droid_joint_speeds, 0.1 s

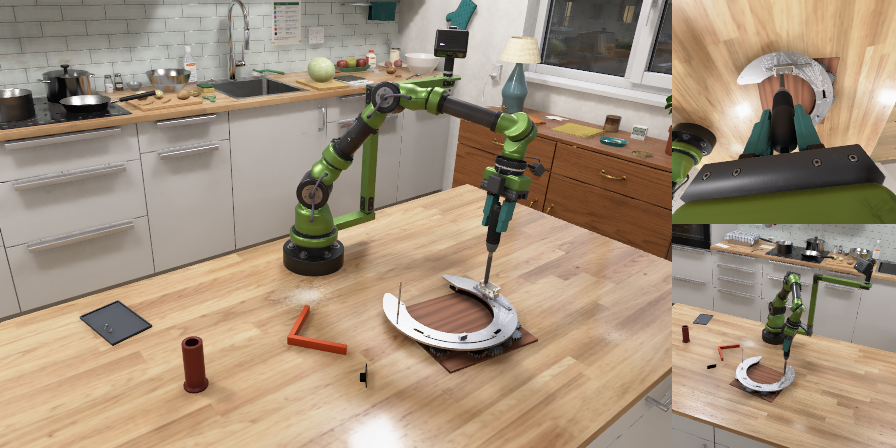R joints -45 31 -24 71 -27 100 83, 425 204 228, 0 -16 -99, 100 -2 0, 31. Camera 1101 -796 747, -71 56 -42, 61 79 3

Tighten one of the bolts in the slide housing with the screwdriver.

[0.00, 0.01, 0.00, 0.02, 0.02, -0.04, 0.02, 1.00]
